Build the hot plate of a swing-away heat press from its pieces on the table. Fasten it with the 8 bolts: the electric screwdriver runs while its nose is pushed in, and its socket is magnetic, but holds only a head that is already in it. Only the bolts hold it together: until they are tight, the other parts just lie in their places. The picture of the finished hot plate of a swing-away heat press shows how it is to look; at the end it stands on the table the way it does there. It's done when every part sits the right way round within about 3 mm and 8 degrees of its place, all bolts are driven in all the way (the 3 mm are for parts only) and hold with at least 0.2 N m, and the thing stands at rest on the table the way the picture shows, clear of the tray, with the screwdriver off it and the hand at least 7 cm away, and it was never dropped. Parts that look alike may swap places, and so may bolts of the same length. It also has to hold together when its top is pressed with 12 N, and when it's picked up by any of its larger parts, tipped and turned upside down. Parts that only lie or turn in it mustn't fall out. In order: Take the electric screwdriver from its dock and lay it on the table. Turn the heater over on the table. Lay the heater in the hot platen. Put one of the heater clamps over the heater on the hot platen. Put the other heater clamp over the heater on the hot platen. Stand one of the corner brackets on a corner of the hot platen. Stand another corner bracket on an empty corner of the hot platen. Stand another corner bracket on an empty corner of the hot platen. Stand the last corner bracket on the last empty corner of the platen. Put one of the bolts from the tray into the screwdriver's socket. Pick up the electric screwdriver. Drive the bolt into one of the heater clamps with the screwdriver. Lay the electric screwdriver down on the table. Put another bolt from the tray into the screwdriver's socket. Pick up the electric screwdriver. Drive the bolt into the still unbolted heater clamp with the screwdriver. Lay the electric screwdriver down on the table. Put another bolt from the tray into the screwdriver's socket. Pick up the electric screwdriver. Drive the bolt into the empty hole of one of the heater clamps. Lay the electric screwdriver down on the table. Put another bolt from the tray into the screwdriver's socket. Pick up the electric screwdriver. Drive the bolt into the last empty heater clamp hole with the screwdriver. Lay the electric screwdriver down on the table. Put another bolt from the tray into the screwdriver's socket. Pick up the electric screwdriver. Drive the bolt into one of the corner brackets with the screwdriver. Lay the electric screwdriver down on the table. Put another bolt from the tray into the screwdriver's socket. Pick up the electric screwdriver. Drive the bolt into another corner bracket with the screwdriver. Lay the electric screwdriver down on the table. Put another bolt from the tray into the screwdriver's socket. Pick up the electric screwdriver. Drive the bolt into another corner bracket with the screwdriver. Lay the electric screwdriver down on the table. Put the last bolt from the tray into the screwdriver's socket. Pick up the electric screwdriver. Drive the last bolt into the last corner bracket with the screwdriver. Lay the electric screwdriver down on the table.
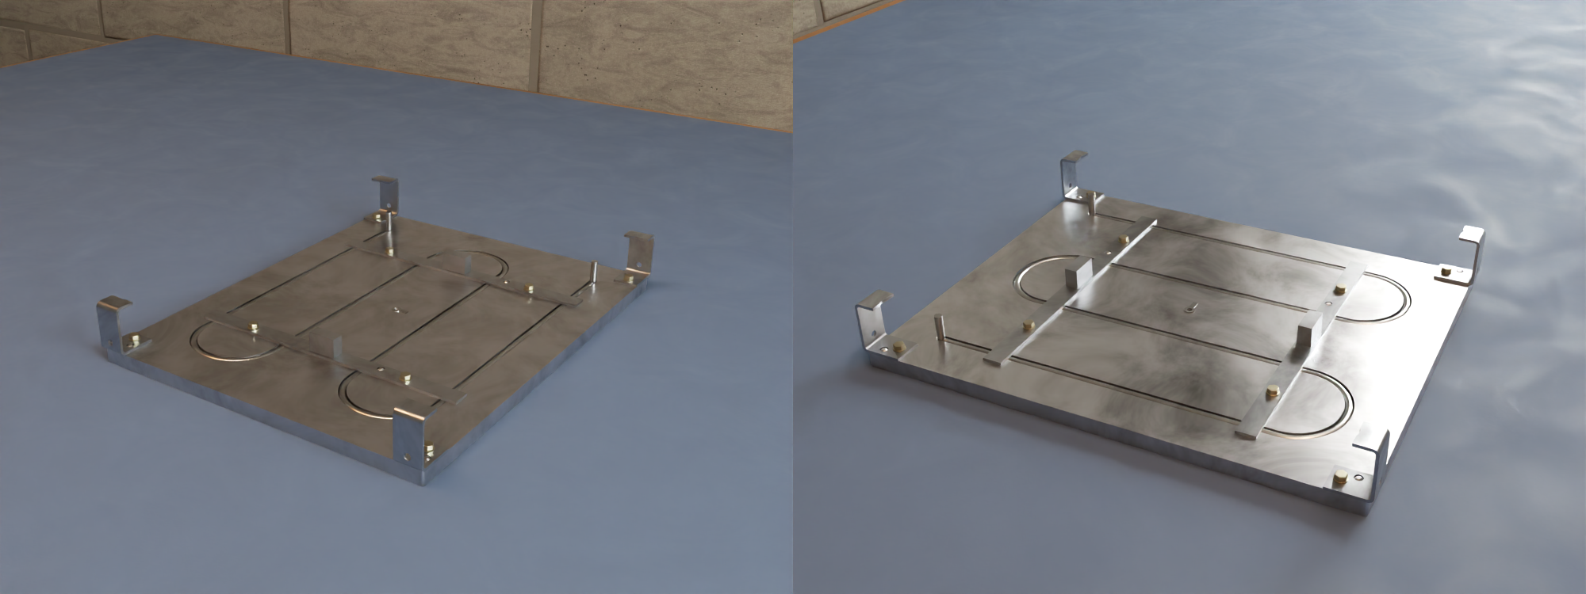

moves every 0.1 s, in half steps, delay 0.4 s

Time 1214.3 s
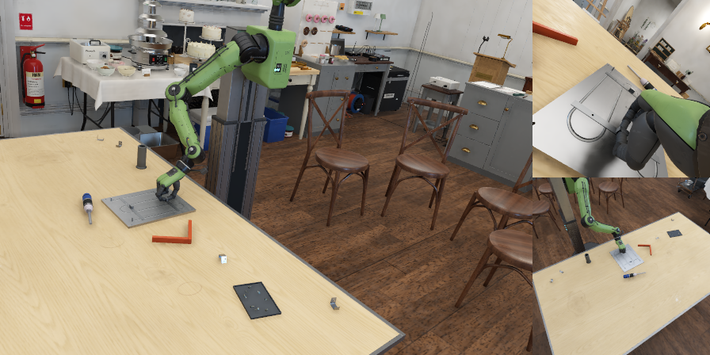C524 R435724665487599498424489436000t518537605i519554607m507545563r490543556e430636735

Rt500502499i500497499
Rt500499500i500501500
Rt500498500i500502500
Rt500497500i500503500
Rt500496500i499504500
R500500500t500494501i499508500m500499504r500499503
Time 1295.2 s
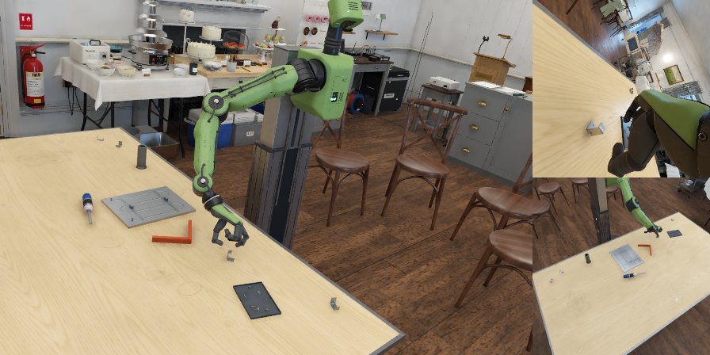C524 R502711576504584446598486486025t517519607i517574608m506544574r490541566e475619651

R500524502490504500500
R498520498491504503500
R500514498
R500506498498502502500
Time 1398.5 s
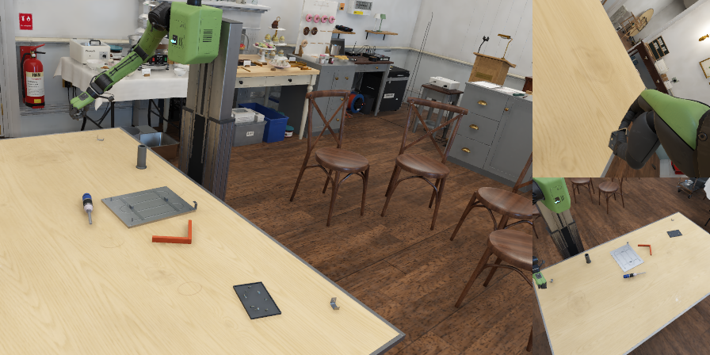C524 R299700799467592519441495420000t518538606i519550608m507545563r490543556e361623866

R456490533502536502500
R459490536504536503500
R461492536504536503500
R463490536502536502500
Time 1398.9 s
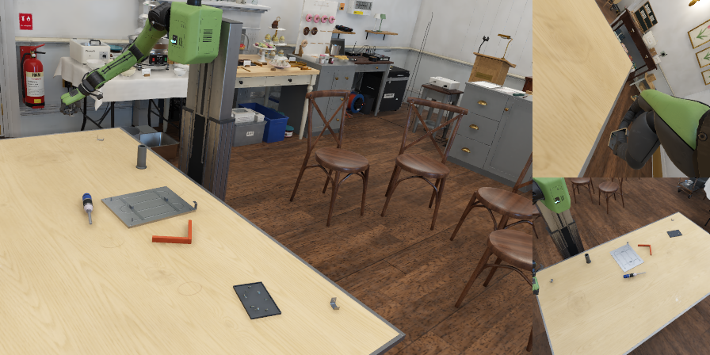C524 R288698806473592529421496438000t518538606i519550608m507545563r490543556e356623863

R465492539501536504500
R469490539501536504500
R473490538503536505500
R477492541504536503500
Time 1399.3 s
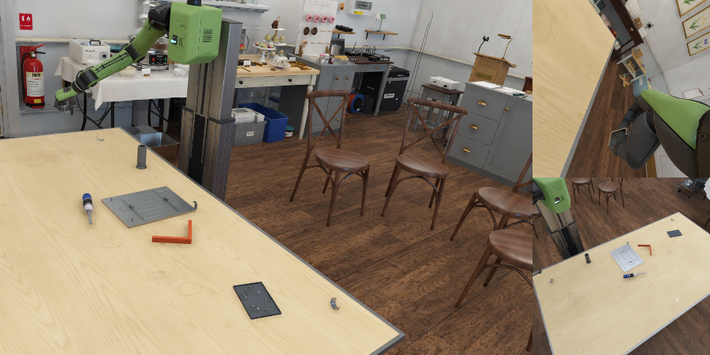C524 R280696813481591536408496461000t518538606i519550608m507545563r490543556e352624860

R479492541503536505500
R481490541503536505500
R483490542503536505500
R487490542503536505500
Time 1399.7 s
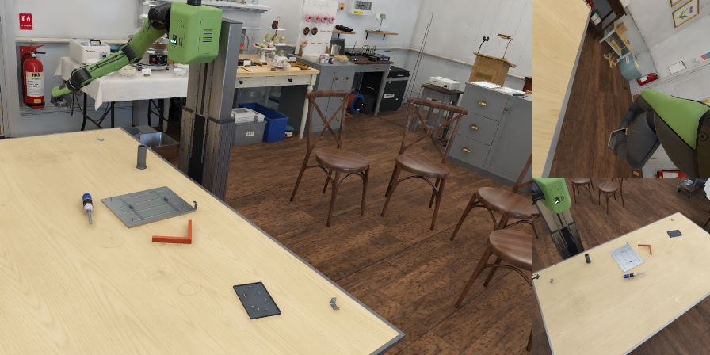C524 R274695821489591541401494486000t518538606i519550608m507545563r490543556e350624856

R489488541503536505500
R491486541505536505500
R493488541505536505500
R495488544505536505500
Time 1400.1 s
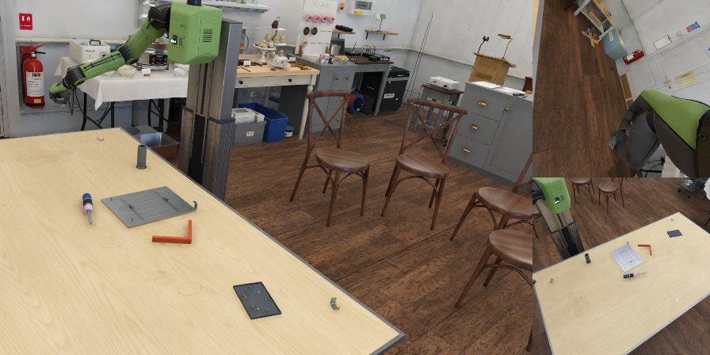C524 R270694830498590544401491512000t518538606i519550608m507545563r490543556e347625853

R499488542505536505500
R501486541505536505500
R501486539505536505500
R503484539507534505500
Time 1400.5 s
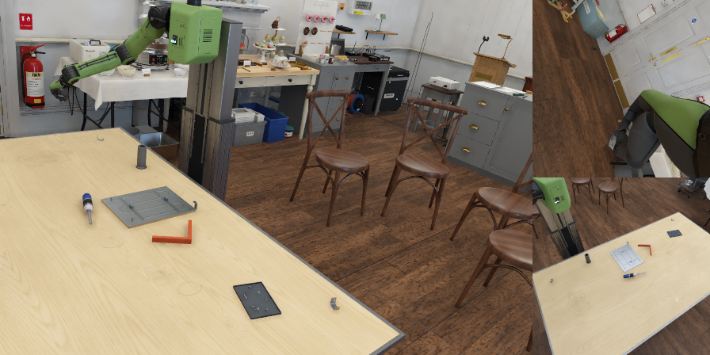C524 R269692838507589546408488537000t518538606i519550608m507545563r490543556e344625849

R504484537507532505500
R504488525506522503500
R502494513502510502500
hold
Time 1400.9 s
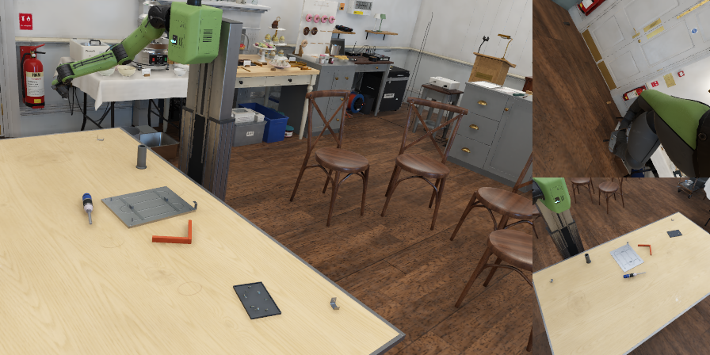C524 R269689847516587546421483559000t518538606i519550608m507545563r490543556e341625845

R502498500500500500500
hold
hold
hold
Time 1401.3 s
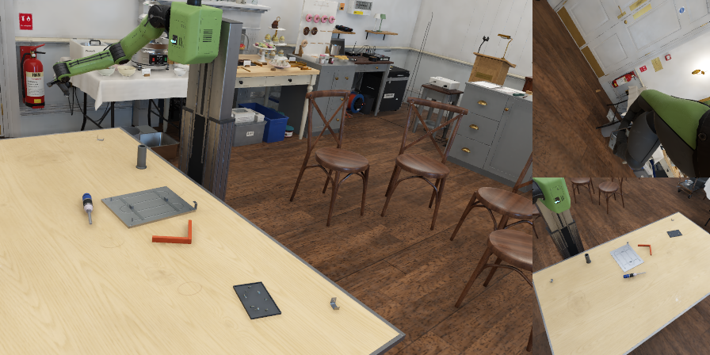C524 R270687852521586546432479571000t518538606i519550608m507545563r490543556e339624843

R500500500 B500500502
R499498494 B499500508
R497496481498496500500 B498500517
R495492469496492499500 B497500526
R497492461494492499500 B495500535
R497492457494492499500 B494500543
